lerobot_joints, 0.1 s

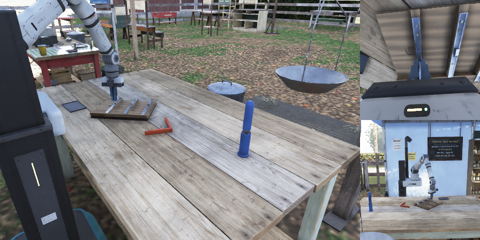R joints 64 54 98 -2 33 -18, 289 -485 70, -6 6 -100, -70 -72 -1, 5. Torso joints 585. Base. Camera -992 23 578, 72 -54 -44, -61 -80 0
{"j1.pos": 64.2, "j2.pos": 53.8, "j3.pos": 97.8, "j4.pos": -2.2, "j5.pos": 32.7, "j6.pos": -17.9, "grip.pos": 4, "t1.pos": 585.0, "forward.pos": 0.0, "left.pos": 0.0, "turn_left.pos": 0.0}

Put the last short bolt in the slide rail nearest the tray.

{"j1.pos": 64.3, "j2.pos": 54.1, "j3.pos": 98.0, "j4.pos": -2.3, "j5.pos": 32.3, "j6.pos": -17.9, "grip.pos": 0, "t1.pos": 585.0, "forward.pos": 0.1, "left.pos": 0.0, "turn_left.pos": 0.0}
